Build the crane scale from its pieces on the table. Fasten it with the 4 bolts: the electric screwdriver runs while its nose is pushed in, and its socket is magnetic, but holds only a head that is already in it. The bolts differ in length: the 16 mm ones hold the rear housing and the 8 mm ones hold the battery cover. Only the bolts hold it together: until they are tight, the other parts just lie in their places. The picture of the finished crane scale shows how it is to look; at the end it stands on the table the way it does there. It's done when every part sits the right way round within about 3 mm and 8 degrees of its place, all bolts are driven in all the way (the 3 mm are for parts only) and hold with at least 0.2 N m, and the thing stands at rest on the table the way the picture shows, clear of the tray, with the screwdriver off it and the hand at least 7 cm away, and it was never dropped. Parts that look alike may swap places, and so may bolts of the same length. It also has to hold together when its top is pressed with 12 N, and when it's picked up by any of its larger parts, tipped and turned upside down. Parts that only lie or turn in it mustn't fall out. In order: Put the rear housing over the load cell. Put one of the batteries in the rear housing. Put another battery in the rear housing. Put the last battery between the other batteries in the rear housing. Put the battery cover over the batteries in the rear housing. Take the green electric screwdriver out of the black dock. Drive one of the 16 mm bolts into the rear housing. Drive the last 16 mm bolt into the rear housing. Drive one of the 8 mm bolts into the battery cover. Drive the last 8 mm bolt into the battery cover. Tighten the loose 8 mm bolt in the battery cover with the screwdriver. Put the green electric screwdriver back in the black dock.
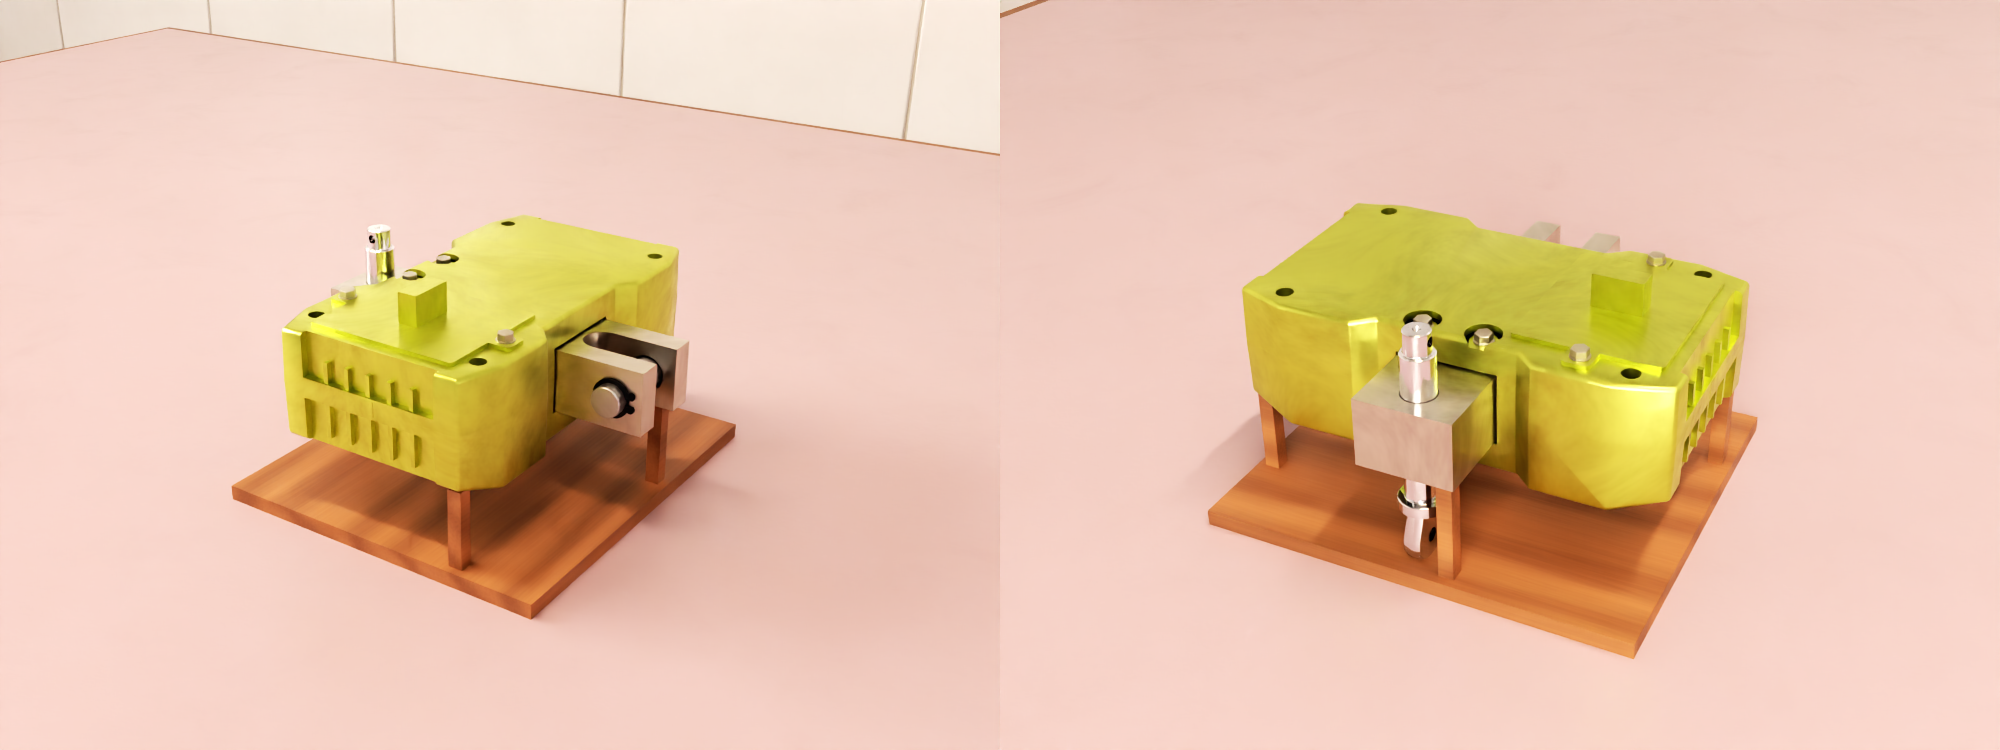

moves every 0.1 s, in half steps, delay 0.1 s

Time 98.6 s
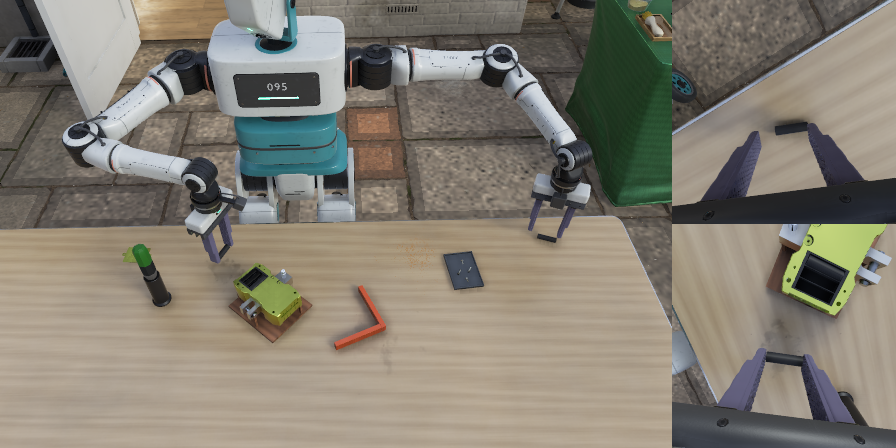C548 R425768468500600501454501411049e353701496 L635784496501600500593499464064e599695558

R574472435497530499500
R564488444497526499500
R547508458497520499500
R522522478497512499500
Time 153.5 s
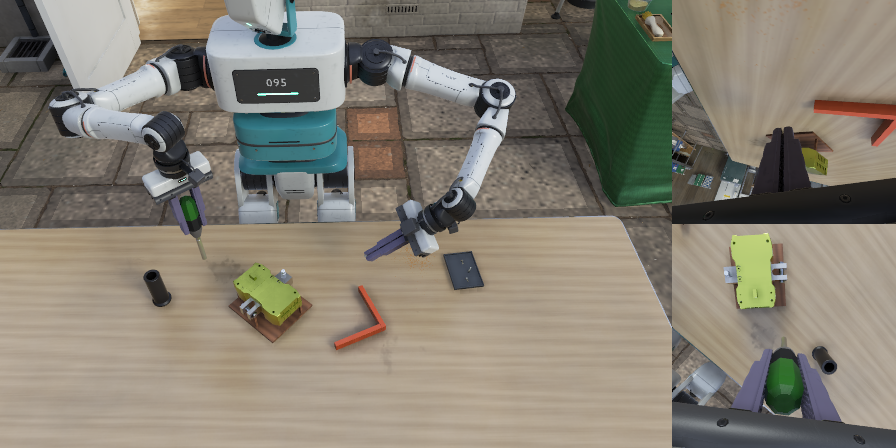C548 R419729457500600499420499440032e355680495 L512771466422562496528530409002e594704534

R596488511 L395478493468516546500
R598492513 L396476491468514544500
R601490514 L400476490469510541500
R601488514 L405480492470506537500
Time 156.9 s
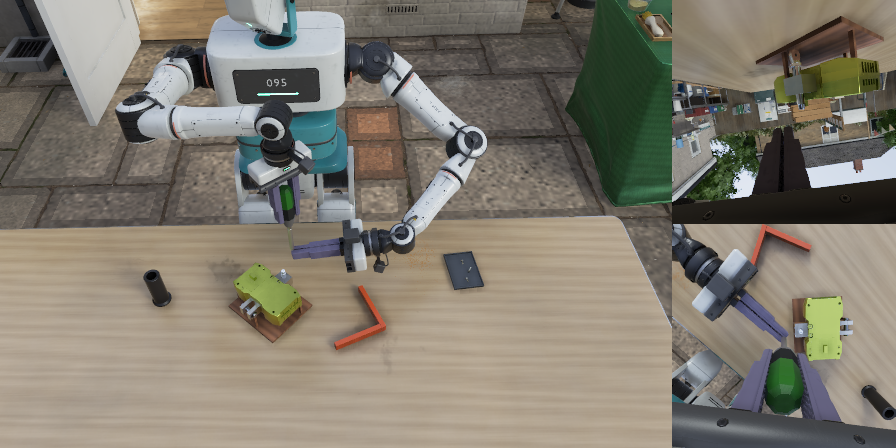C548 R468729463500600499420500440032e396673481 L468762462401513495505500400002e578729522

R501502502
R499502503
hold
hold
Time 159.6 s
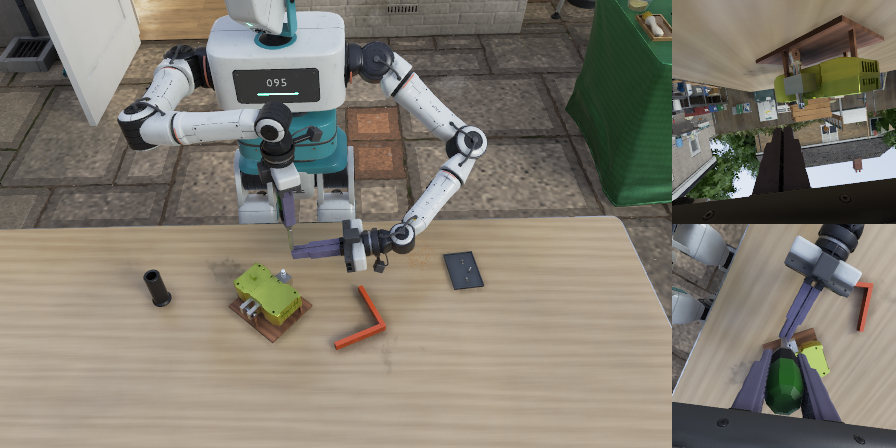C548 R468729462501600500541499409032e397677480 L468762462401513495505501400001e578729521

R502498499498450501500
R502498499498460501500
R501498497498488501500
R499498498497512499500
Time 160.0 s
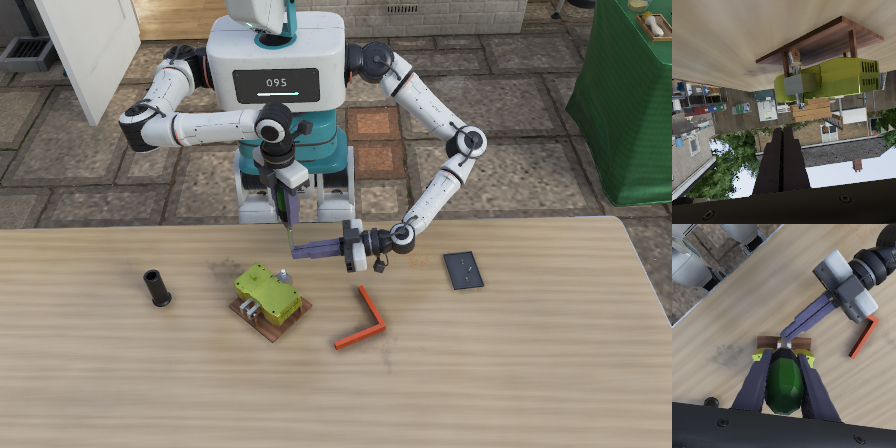C548 R468729462501600500570499429032e397678480 L469762462401513495505501400001e578729522

R499500498497522499500
R499500498498520501500
R499500498498512501500
R499500498
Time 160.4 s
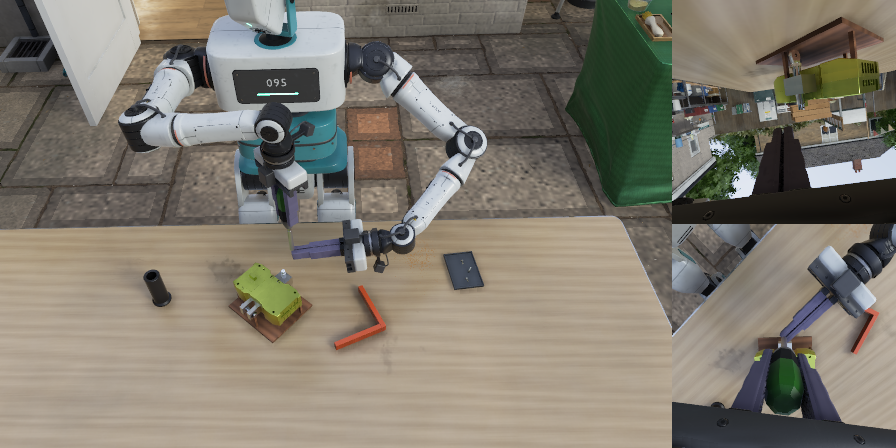C548 R468730462501600500561500421032e397678480 L469762462401513495505501400002e578729522

hold
hold
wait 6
R499496498
R499496498498514501500
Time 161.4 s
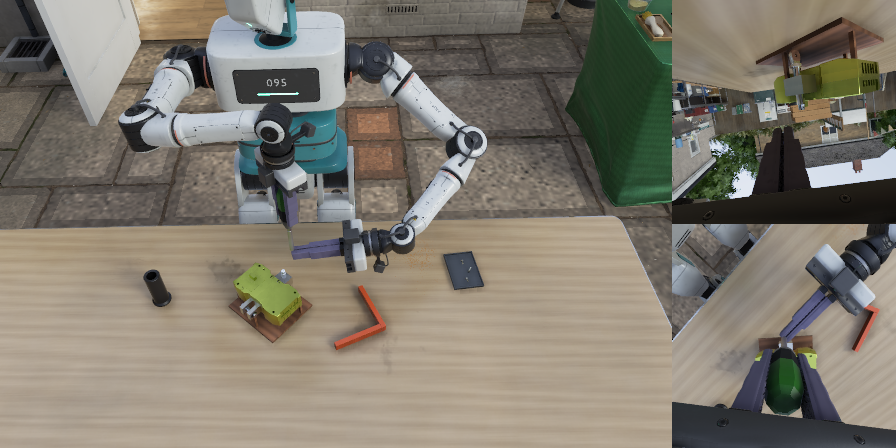C548 R468730462501600500560500420032e397678480 L468762462401513495505501400002e578729522

R500498500498536501500e496490501
R500500500497548499500
R500500500497550499500
R500498500498550501500
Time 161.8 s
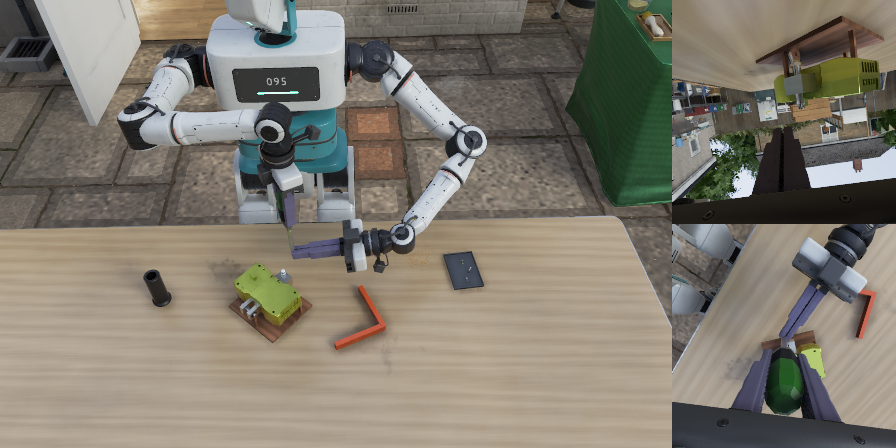C548 R468730462501600500541499409032e396677480 L469762462401513495505501400001e578729522

R500498500498548501500
hold
R500500500498498501500
R500502500498482501500
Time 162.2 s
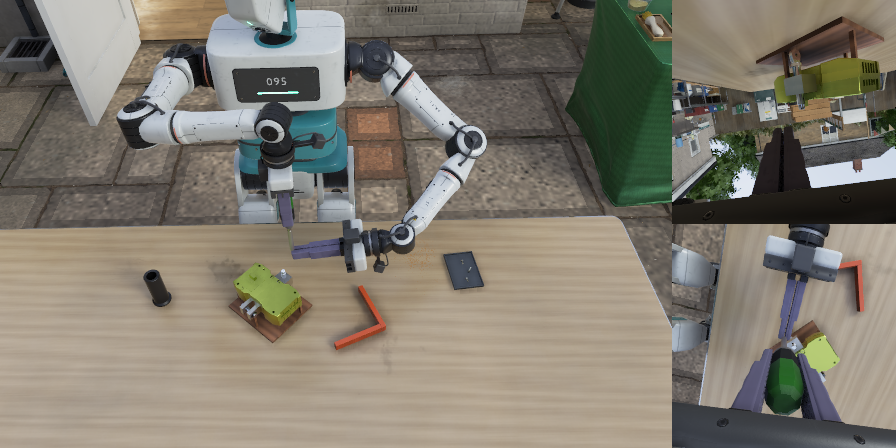C548 R468730462501600500511500401032e396676480 L468762463401513495505501400002e578729522

R500502500498478501500
R499502498498484501500
hold
hold
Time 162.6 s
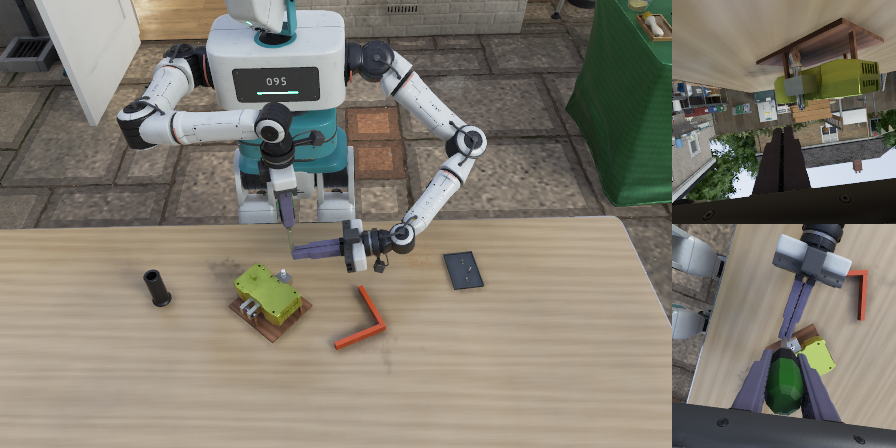C548 R468730462501600500523499403032e396677480 L469762462401513495505501400002e578729522

hold
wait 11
L501498502500500500515
L501498502500500500508
hold
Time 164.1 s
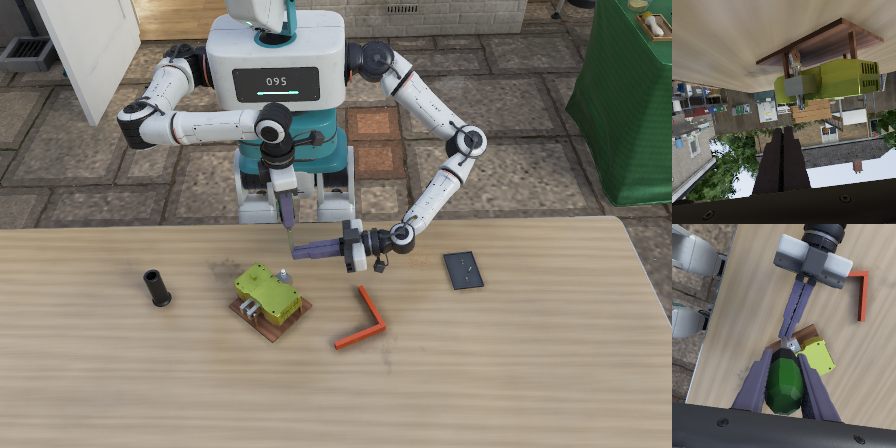C548 R468730462501600500524500403032e396677480 L468762462401514495505501400002e578728521

hold
hold
hold
hold
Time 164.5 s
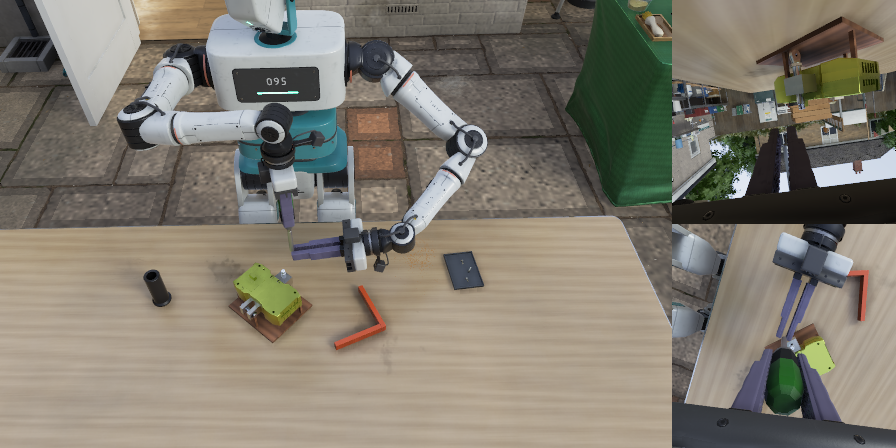C548 R468730462501600499524499403032e396677480 L469762463401514495505501400010e578728522

L509498501
L521496502
R498496494 L542496501501500497500
R491494486 L565498500506500492504
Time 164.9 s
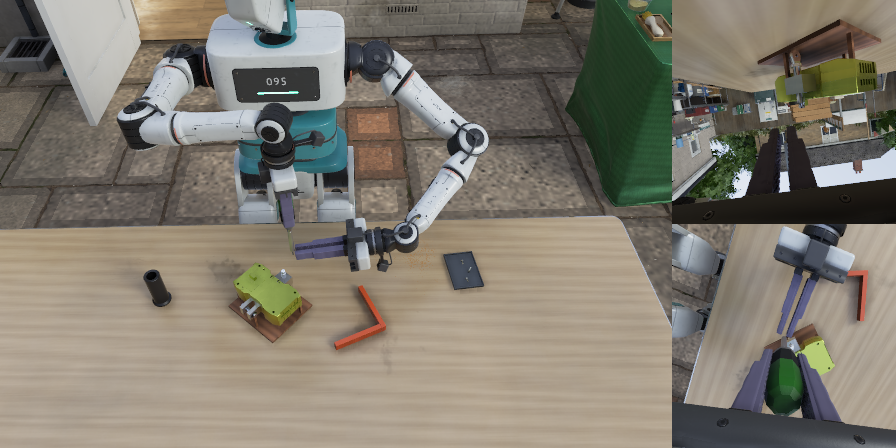C548 R468730462501600499524499403032e396677480 L472761463401513495505501400010e579728522

R480500469 L585508502515498481500
R470510451 L596518505526494469500
R466522446 L600522504530490461500e541426518
R470530451 L604524503531488459500
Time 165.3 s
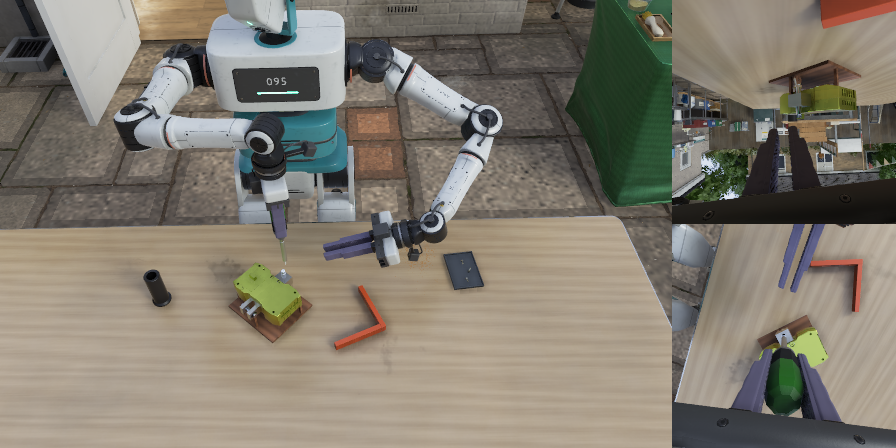C548 R463732454501600499524499403032e394677480 L491764464405532495510514401014e587718527

R481530468 L608526503530486457500
R492522488 L609526507530486457500
R497512499 L609526507528482457500
L608524503526480456500
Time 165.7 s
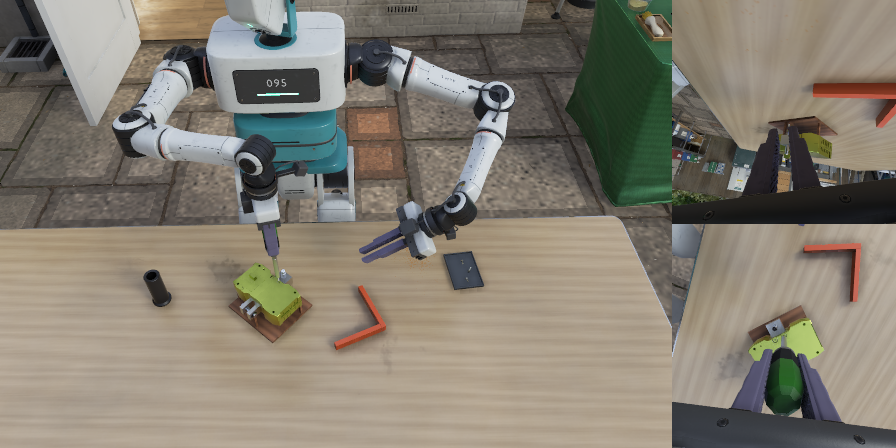C548 R459738448501600499524499403032e392682480 L515769465421561496528530409014e593705532

L604522505524478457500
L604524509524476457500
L606524510520474458500
L609524507518474457500
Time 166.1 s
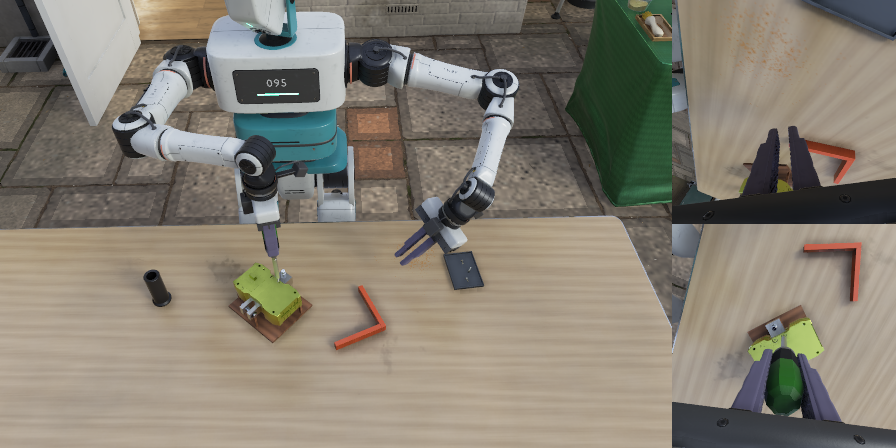C548 R459738448501600499524499403032e392682480 L538774466446584497554532422014e596699537

L611520505515472455500
L608516503513470456500e501486502
L609516505511470457500
L606518504508470458500
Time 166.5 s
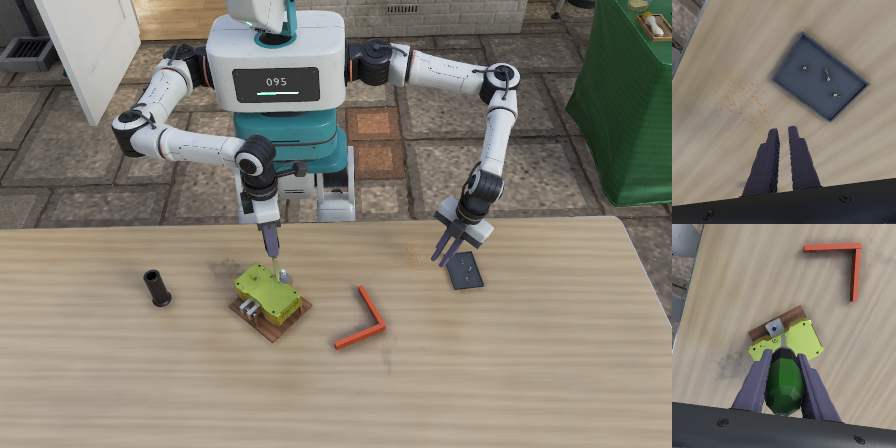C548 R459738448501600499524499403032e392681480 L563778467476597498578518440014e596696539

L589528503506476465500
L566538502502484474500
L536538501501492485500
L513530500
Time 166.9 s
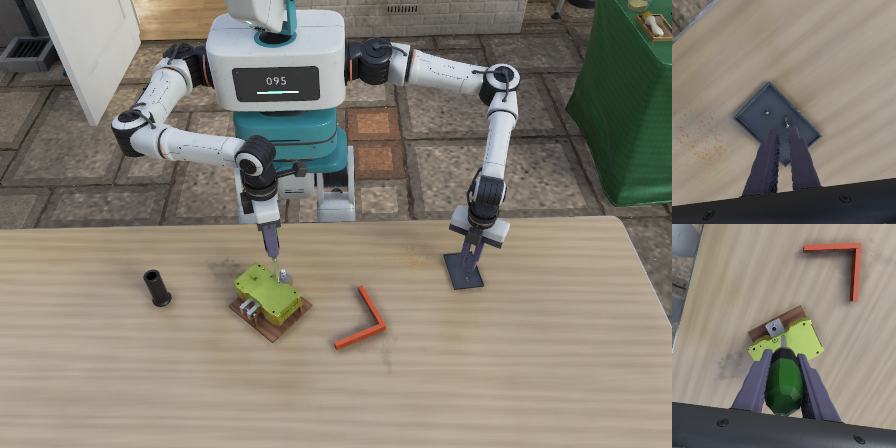C548 R459738448501600499524499403032e392681480 L580785468500600500589500454014e596697538

L503516501
R500498500 L499506503
L498500501
hold
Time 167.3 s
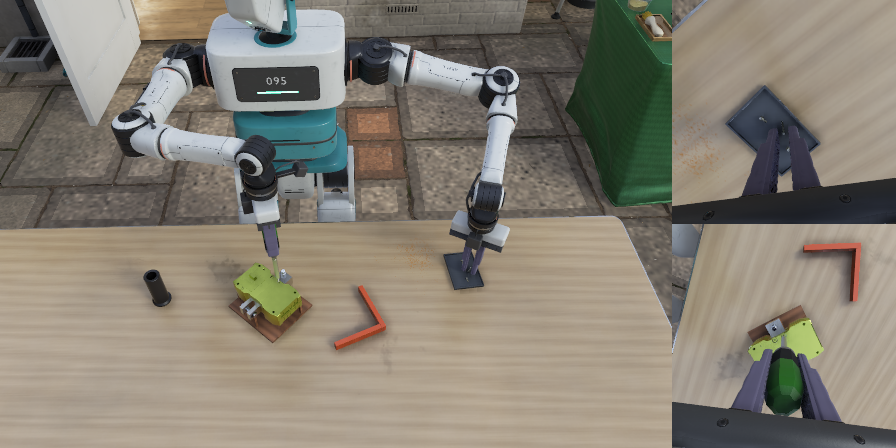C548 R459738448501600499524499403032e392681480 L581788468501600500589499454014e596698537

hold
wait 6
R501500502
R501504502
R501506502
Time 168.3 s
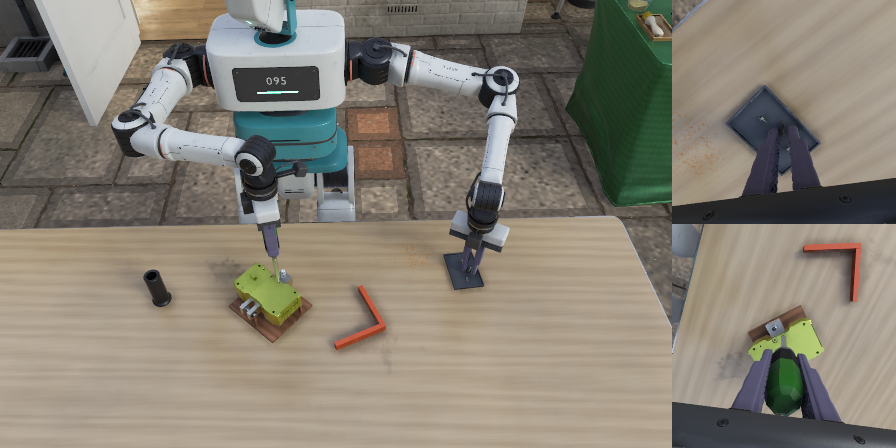C548 R459738448501600499524499403032e392681480 L581788468501600500589499454014e596698537

R501504502
R501504502
R500504500
R502504499
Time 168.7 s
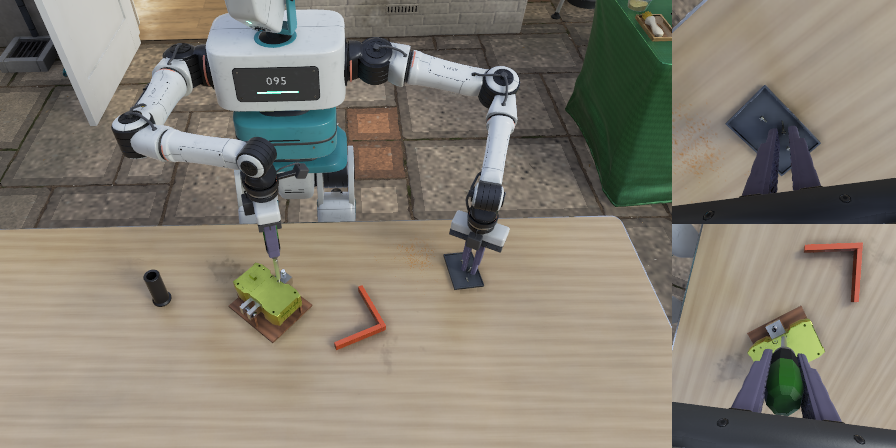C548 R459740448501600499524499403032e392682480 L581788468501600500589499454014e596698537

R502506499
R500498500
hold
hold
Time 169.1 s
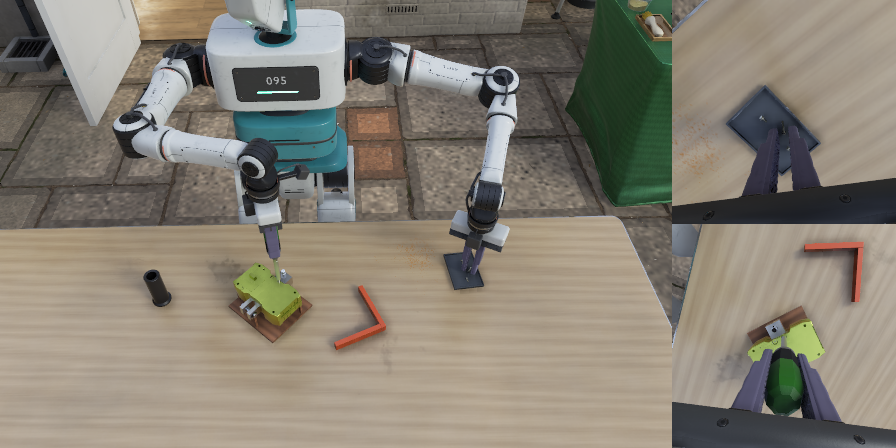C548 R460740448500600499524499403032e392682480 L581788468501600500589499454014e596698537

hold
hold
hold
hold
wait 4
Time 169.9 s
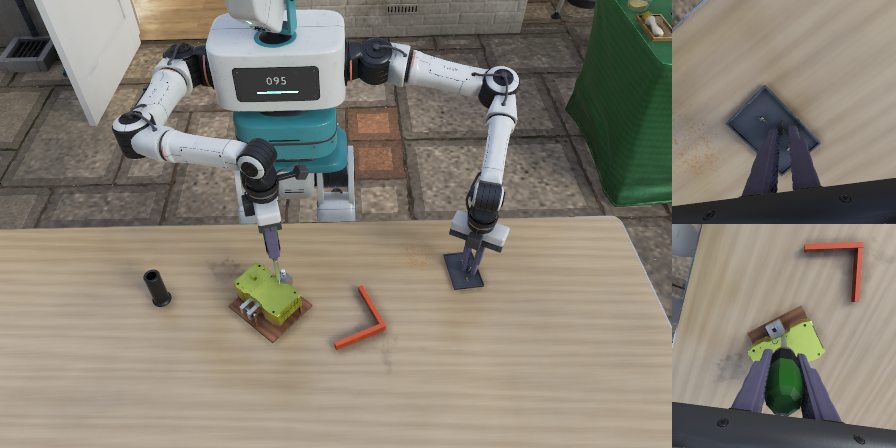C548 R459740448501600499524499403032e392682480 L581788468501600500589499454014e596698537

hold
R500502500
R503506501
R504510501
R504508499
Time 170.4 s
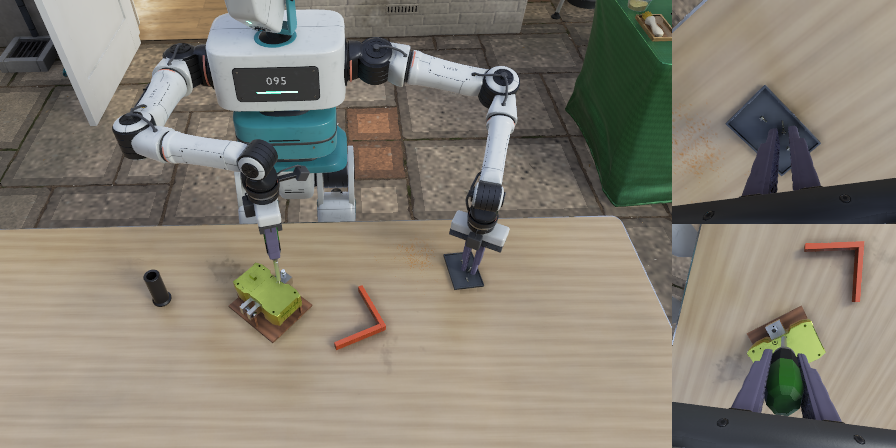C548 R460742448501600499524499403032e392683480 L581788468501600500589499454014e596698537

R502506499
hold
R500500500
hold
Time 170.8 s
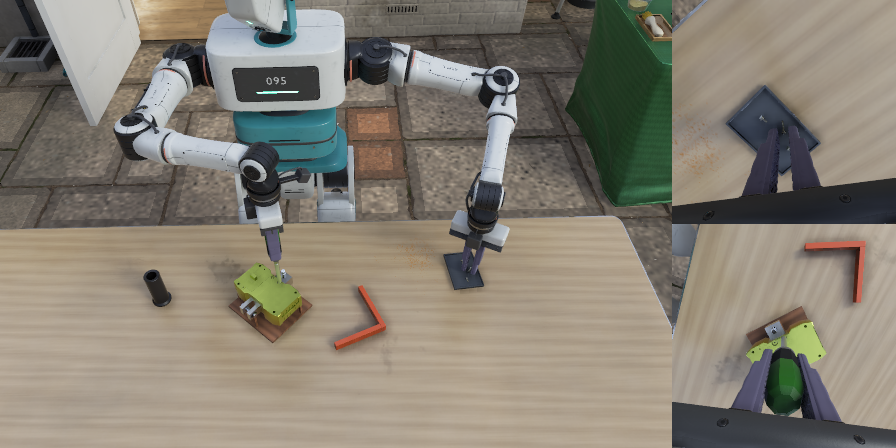C548 R460743448500600499524499403032e393683480 L581787468501600500589499454014e596698537

hold
hold
hold
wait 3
R502502499
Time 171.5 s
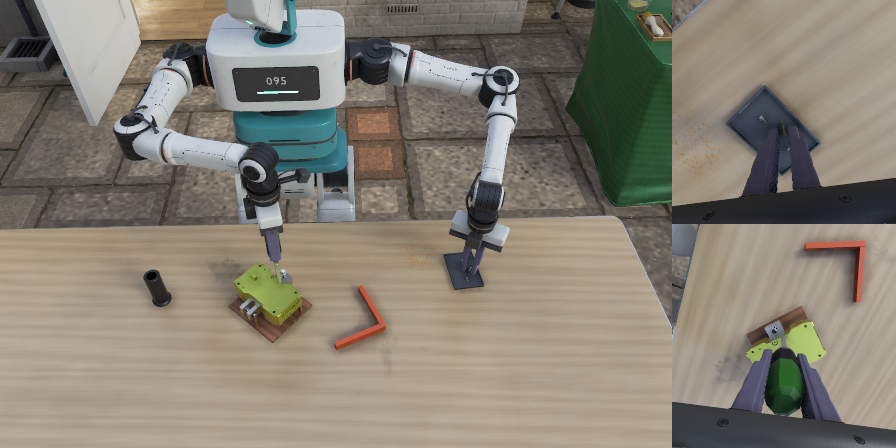C548 R460743448500600499524499403032e392683480 L581788468501600500589499454014e596698537

R502506499
R500510500
R500510500
R500510500
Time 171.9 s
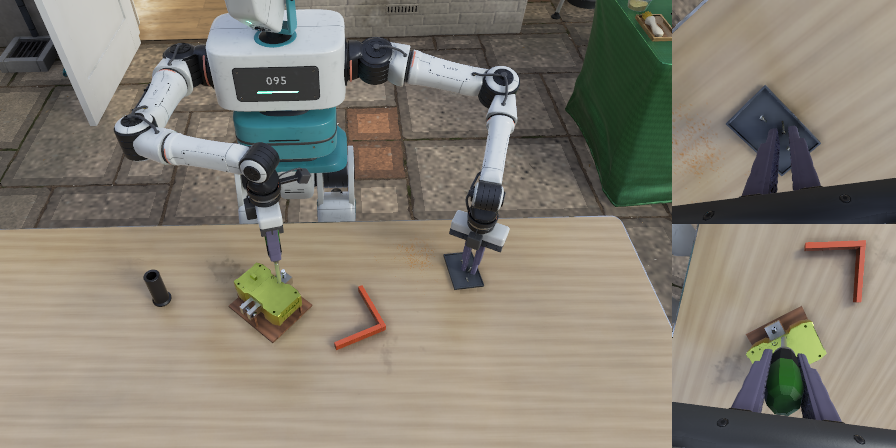C548 R460743448500600499524499403032e393683480 L581787468501600500589499454014e596698537

R502510499
R502512499
hold
R500512500
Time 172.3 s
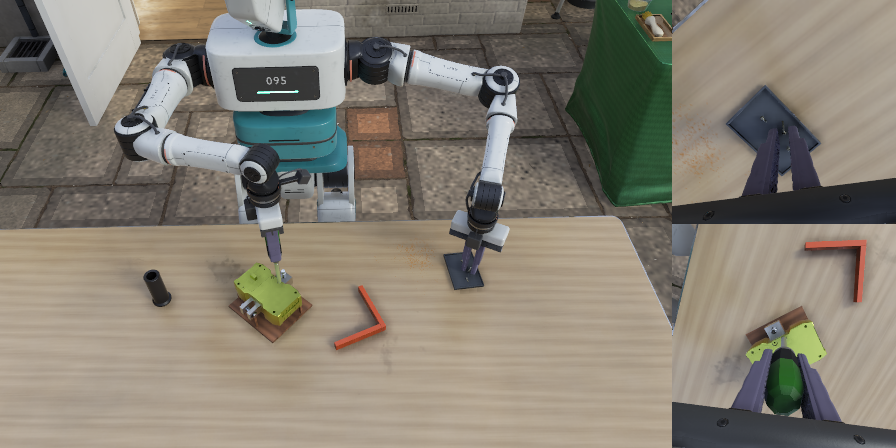C548 R460744448500600499524499403032e393684480 L581787468501600500589499454014e596698537

R500512500
R500514500
hold
R501514497
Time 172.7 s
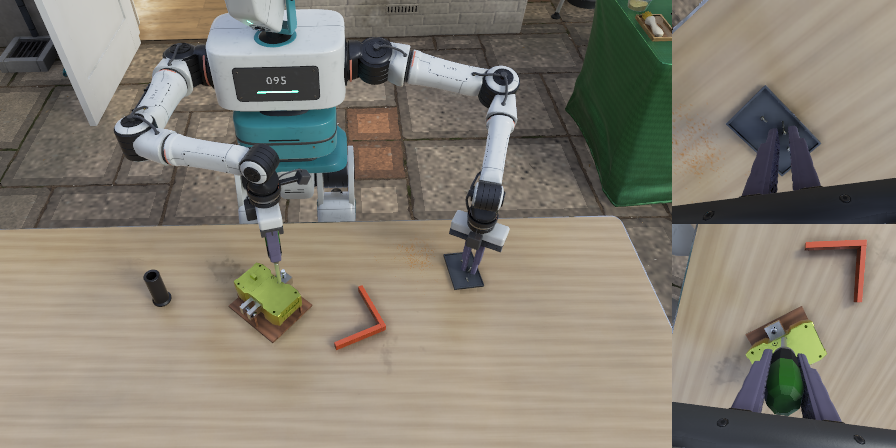C548 R460744448500600499524499403032e392684480 L581787468501600500589499454014e596698537

R501516497
hold
R500514500
hold
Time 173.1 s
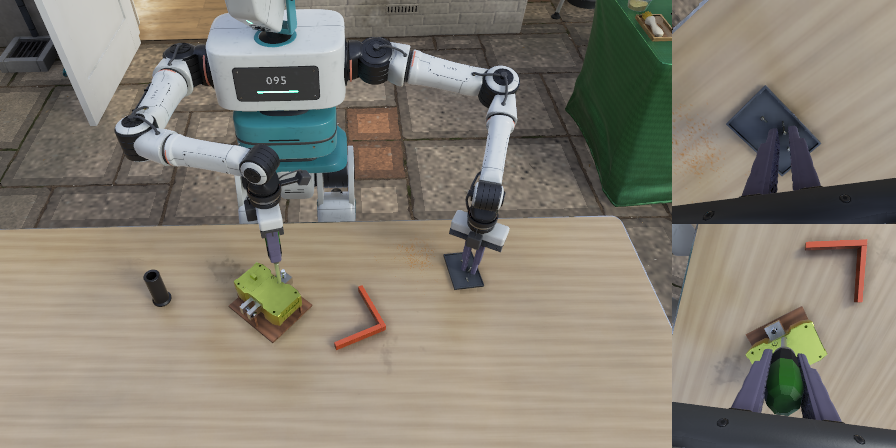C548 R460744448500600499524499403032e393684480 L581787468501600500589499454014e596698537

hold
hold
hold
hold
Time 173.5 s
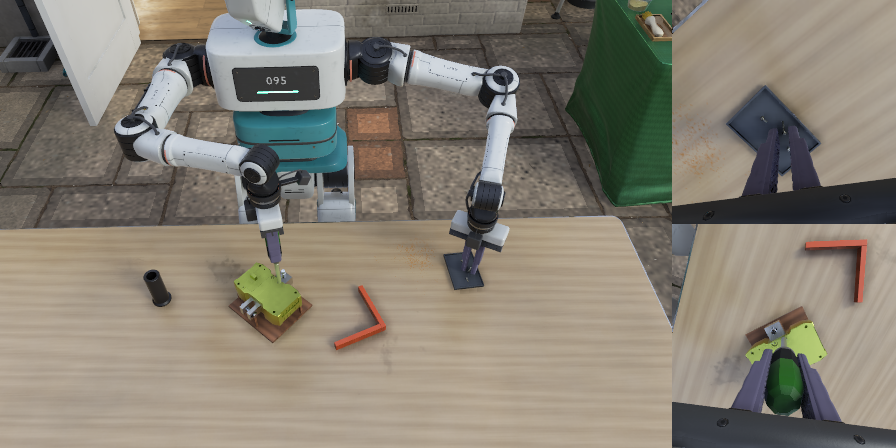C548 R460744448500600499524499403032e393684480 L581787468501600500589499454014e596698537

hold
hold
R500514500
hold
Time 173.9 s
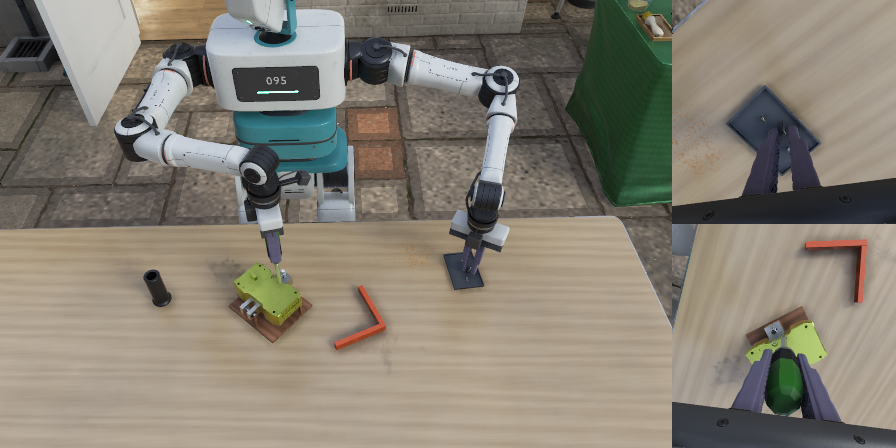C548 R460744448500600499524499403032e393684480 L581787468501600500589499454014e596698537

hold
hold
R502514499
hold
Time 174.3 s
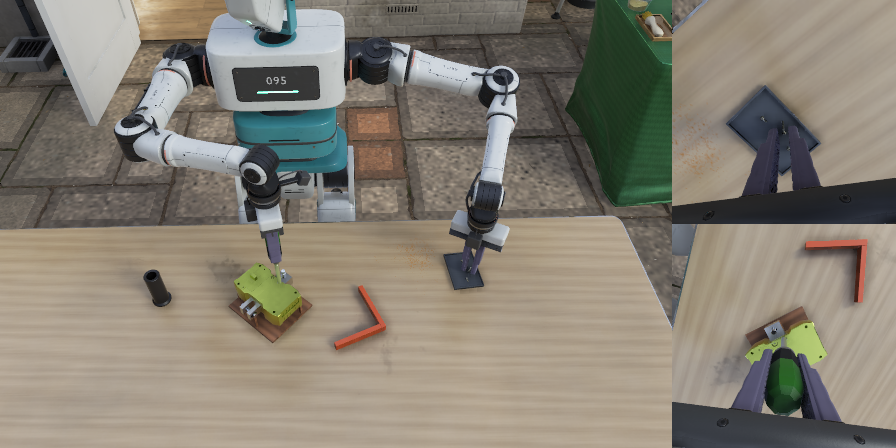C548 R460745448500600499524499403032e392684480 L581787468501600500589499454014e596698537

hold
hold
R499514498
hold
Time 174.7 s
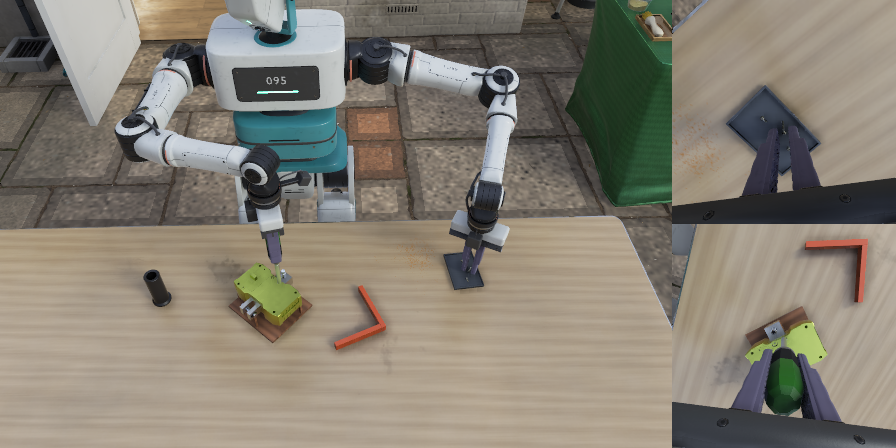C548 R460745448500600499524499403032e393684480 L581787468501600500589499454014e596698537

R500514500 L500504500500502500500
R500516500 L499508498500504500500
L499510498500504500500
L500512500
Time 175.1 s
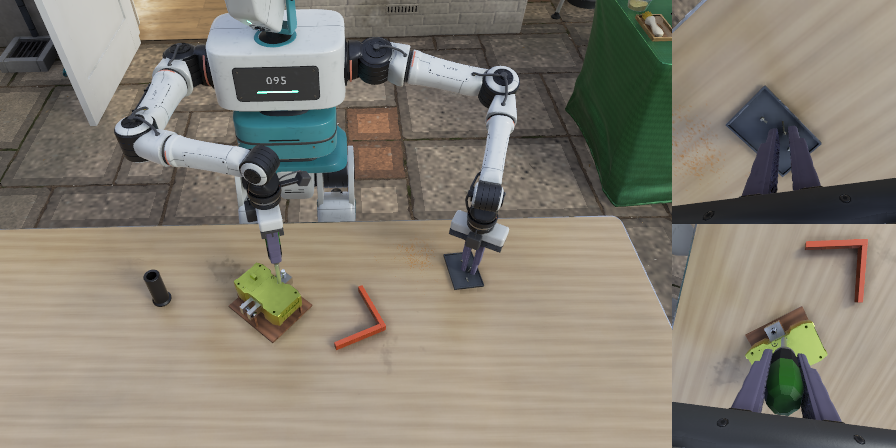C548 R460745448500600499524499403032e392684480 L581788468501600500588499452014e596698537

L500510500
L500508500
L500506500
L502506499
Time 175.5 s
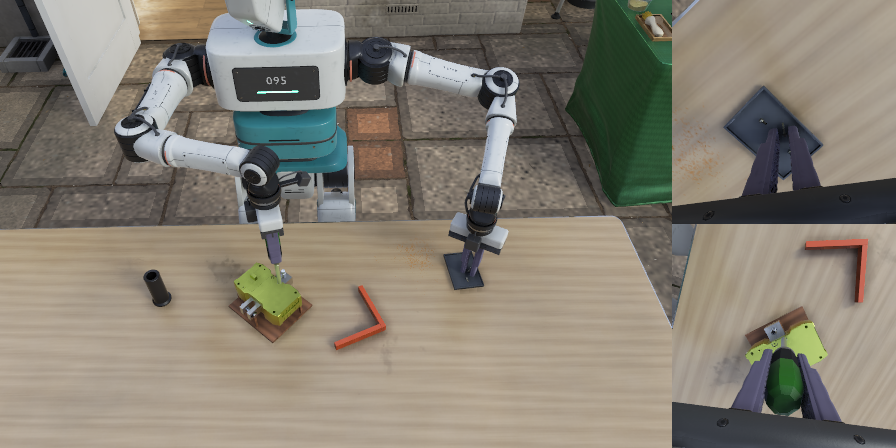C548 R460745448500600499524499403032e392685480 L580790468501600500588499452014e596698537

R500516500
hold
R500516500 L499500498500500500495
hold
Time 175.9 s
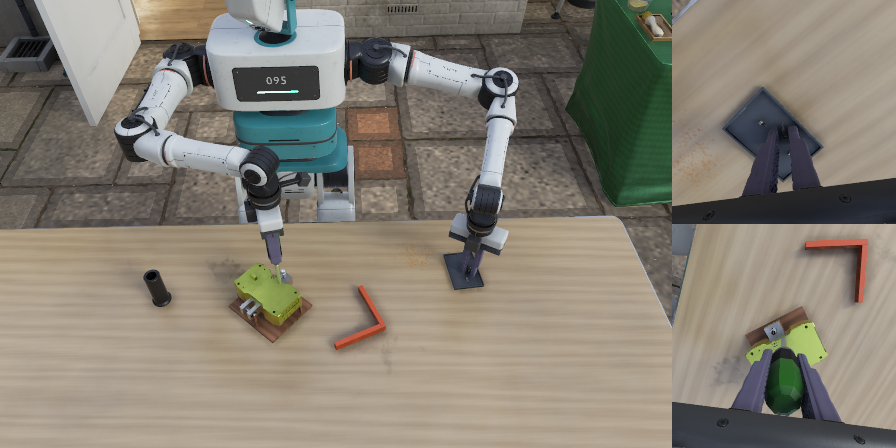C548 R460745448500600499524499403032e392685480 L581791468501600500588499452014e596698537

L499500498500500500495
hold
R500518500
L500502500500500500497
